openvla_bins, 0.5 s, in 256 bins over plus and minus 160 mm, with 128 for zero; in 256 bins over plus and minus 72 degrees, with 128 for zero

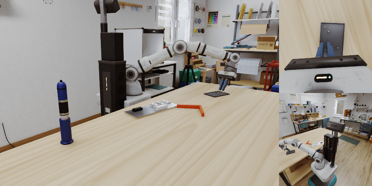R 561 -29 1469, -38 92 -7, -61 -20 76, 11. Base. Camera 1147, 0 -97 -25

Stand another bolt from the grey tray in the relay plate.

134 136 134 128 128 129 26 128 128 128
